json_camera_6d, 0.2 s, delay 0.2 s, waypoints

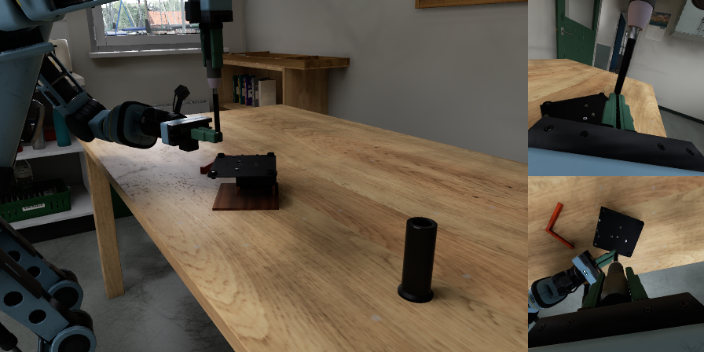R -102 -230 894, 3 95 32, 49 26 -83, 35. L -104 -83 949, 72 21 -66, -69 24 -68, 3. Base. Camera 356, -2 -95 -31
{"right": {"position": [-0.102, -0.230, 0.894], "rotation": [0.870, -0.186, 0.457, 0.493, 0.264, -0.829], "gripper": 0.035}, "left": {"position": [-0.104, -0.083, 0.949], "rotation": [-0.011, -0.947, -0.321, -0.690, 0.239, -0.684], "gripper": 0.003}, "base": [0.000, 0.000, 0.000]}

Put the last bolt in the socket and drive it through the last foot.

{"right": {"position": [-0.103, -0.228, 0.894], "rotation": [0.871, -0.170, 0.461, 0.491, 0.260, -0.832], "gripper": 0.000}, "left": {"position": [-0.105, -0.086, 0.948], "rotation": [-0.007, -0.947, -0.320, -0.689, 0.236, -0.685], "gripper": 0.005}, "base": [0.000, 0.000, 0.000]}
